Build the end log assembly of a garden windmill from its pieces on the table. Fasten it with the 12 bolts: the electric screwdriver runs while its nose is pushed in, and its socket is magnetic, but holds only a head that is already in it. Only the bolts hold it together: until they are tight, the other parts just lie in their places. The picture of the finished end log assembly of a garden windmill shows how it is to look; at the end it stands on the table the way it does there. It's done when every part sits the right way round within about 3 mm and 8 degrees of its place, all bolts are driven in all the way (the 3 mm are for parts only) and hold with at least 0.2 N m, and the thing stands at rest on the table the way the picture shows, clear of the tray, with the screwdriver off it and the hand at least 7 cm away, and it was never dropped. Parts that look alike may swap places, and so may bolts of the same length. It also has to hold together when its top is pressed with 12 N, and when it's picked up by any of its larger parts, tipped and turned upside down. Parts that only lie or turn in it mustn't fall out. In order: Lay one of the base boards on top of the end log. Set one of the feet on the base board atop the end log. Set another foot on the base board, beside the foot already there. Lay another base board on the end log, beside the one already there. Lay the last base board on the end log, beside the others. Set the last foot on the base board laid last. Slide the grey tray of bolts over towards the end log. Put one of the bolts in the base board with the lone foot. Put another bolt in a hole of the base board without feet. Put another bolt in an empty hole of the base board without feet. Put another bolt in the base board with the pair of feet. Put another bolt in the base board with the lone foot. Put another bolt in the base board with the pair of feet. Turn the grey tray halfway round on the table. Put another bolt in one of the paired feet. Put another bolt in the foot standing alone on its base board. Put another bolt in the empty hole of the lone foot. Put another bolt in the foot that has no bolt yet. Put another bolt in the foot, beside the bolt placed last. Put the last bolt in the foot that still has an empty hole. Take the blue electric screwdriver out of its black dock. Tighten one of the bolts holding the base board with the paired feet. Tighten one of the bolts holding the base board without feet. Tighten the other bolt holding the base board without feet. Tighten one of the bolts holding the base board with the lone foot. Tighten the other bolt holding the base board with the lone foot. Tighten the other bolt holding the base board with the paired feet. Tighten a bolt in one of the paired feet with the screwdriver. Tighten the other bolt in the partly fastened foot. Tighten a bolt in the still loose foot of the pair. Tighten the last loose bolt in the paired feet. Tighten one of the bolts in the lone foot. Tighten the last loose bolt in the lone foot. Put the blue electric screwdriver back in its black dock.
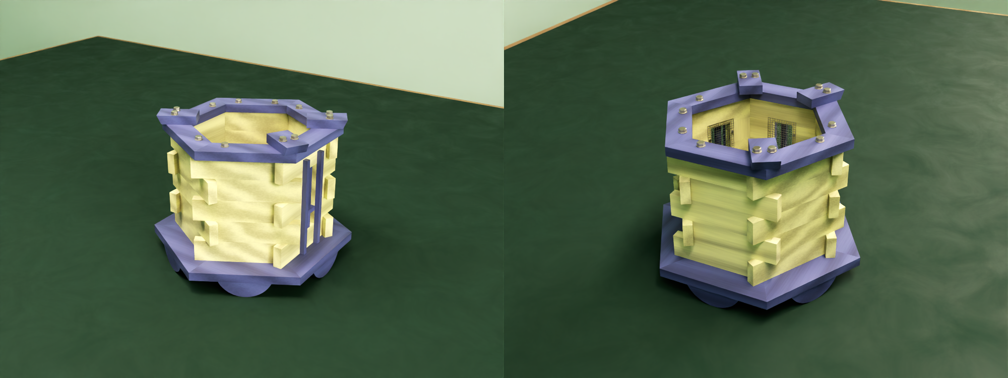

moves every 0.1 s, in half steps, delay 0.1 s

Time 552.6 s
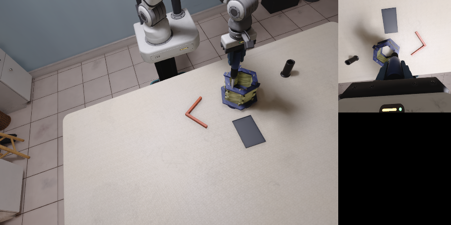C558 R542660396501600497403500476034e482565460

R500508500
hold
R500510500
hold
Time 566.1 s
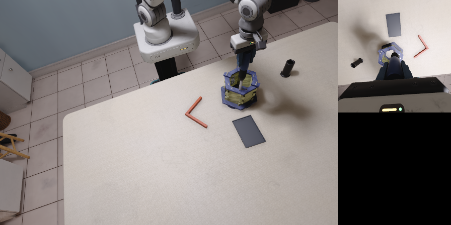C558 R550658391501600496403500476034e487568457

hold
R500504500
hold
hold
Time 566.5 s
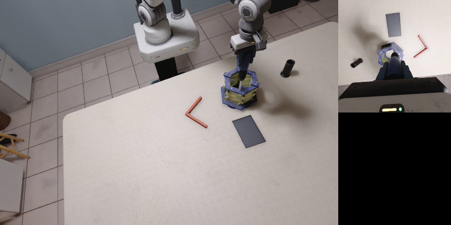C558 R550658391501600497403500476034e487569456

hold
hold
hold
hold
hold
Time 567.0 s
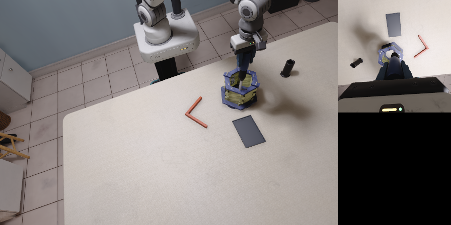C558 R550658391501600497403500476034e487569456

hold
hold
hold
hold
hold
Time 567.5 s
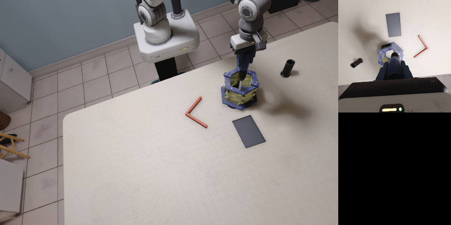C558 R550658391501600497403500476034e487569456

hold
hold
hold
hold
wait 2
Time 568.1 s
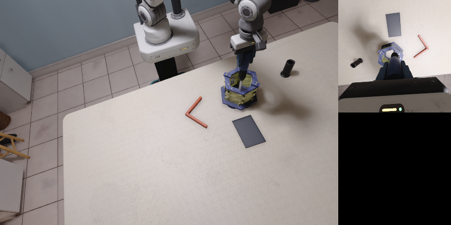C558 R550658391501600497403500476034e487569457

hold
hold
hold
hold
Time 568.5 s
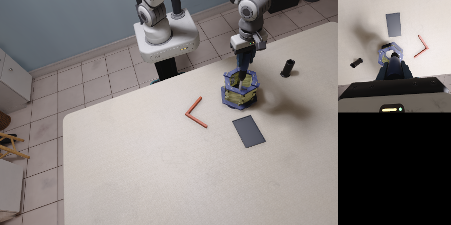C558 R550658391501600497403500476034e487569457

hold
hold
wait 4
R500506500
R500510500
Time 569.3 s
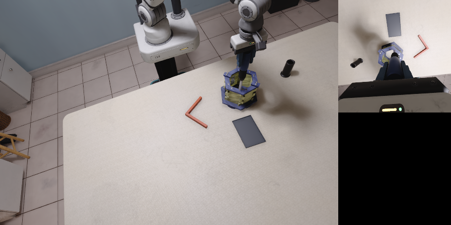C558 R550658391501600497403500476034e487569456

hold
R500508500
hold
R500508500
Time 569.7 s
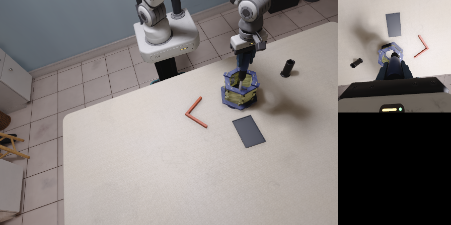C558 R550659391501600496403500476034e487569456

hold
hold
R500508500
hold
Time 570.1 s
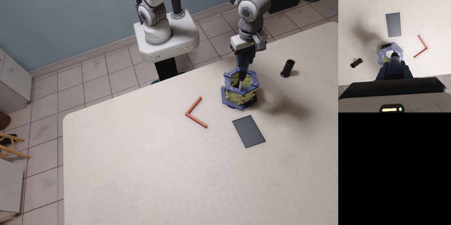C558 R550659391501600496403500476034e488569456

R500508500
R500508500
hold
R500510500
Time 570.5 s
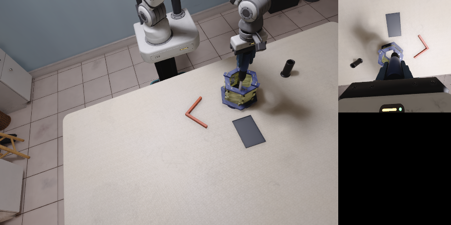C558 R550659391501600496403500476034e488569456

hold
R500510500
hold
R500510500
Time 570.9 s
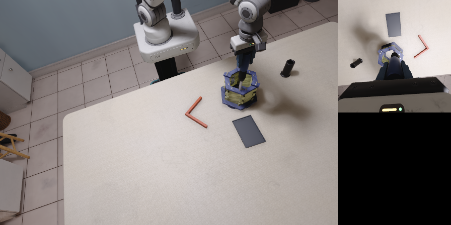C558 R550659391501600496403500476034e488569456

R500512500
hold
R500512500
hold
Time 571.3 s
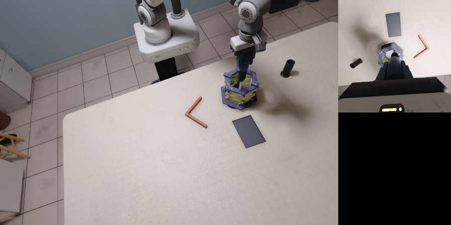C558 R550660391501600496403500476034e488569456

R500514500
hold
R500514500
R500516500
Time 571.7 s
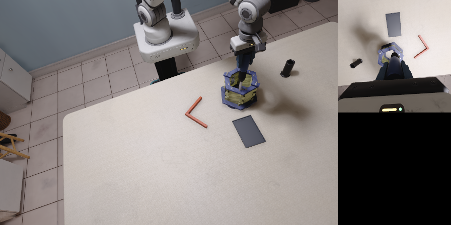C558 R550660391501600496403500476034e488569456

hold
R500516500
hold
R500518500
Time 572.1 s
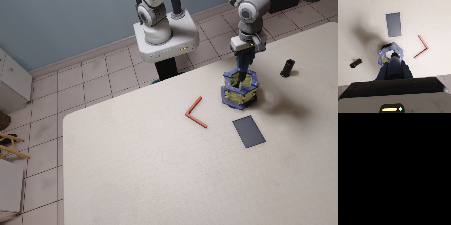C558 R550660391501600496403500476034e488569456

hold
hold
hold
hold
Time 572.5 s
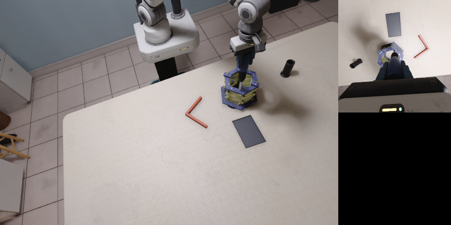C558 R550660391501600496403500476034e488569456

hold
hold
hold
hold
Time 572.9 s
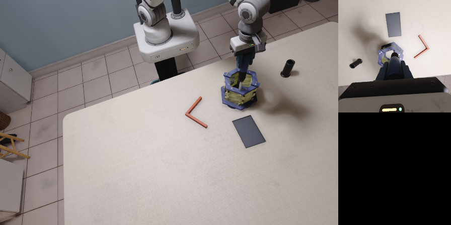C558 R549660391501600496403500476034e488569456

hold
hold
hold
hold
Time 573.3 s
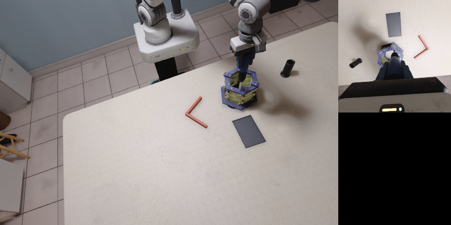C558 R550660391501600496403500476034e488569456

hold
hold
hold
hold
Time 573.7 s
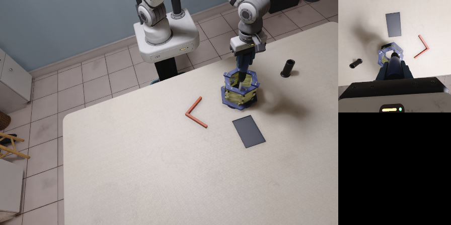C558 R550660391501600496403500476034e488569456

hold
hold
hold
hold
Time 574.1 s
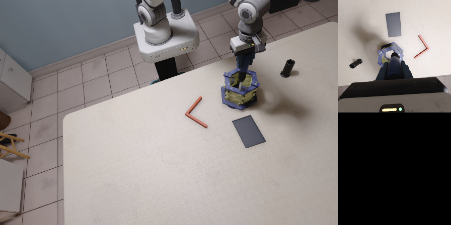C558 R550660391501600496403500476034e488569456

hold
hold
R499506497
R498494495503500499500
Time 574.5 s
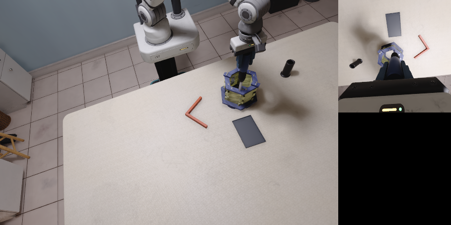C558 R550660391501600496403500476034e488569456

R496492491505500498500
R494498490506500496500
R495498488506500496500
R494498486508502497500
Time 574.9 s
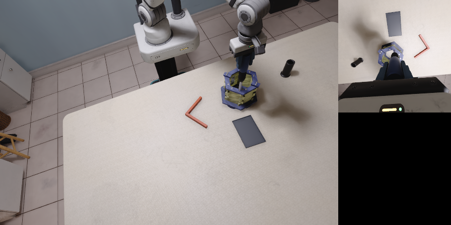C558 R549659389503600501403503476034e487570454

R494500481511500497500
R493500478512500495500
R490502475513500493500
R490502475514500494500
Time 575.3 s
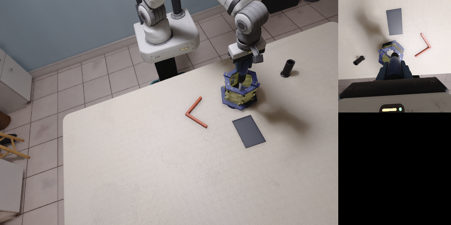C558 R547660385506599510403509477034e488573447

R490504475514500494500
R491504478514500494500
R492504480514500494500
R491504482514500494500
